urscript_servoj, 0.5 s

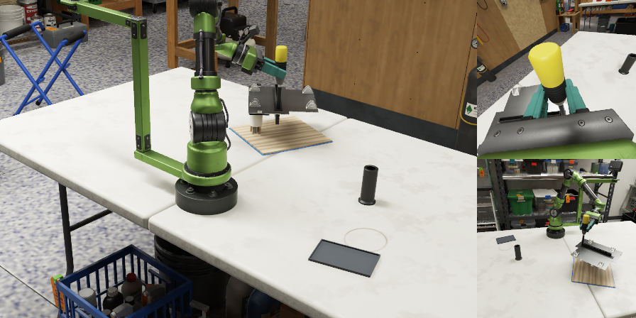R joints -53 15 -15 114 -94 85 -80, 415 79 1012, 60 -70 -40, -76 -65 1, 35. Camera -1131 -1054 1618, 69 58 -43, 65 -76 3
servoj([-0.9193, 0.2641, -0.2699, 1.9810, -1.6355, 1.4770, -1.4026])
rq_move(161)

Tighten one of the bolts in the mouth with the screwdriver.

servoj([-0.9127, 0.2755, -0.2687, 1.9806, -1.6217, 1.4701, -1.3937])
rq_move(188)
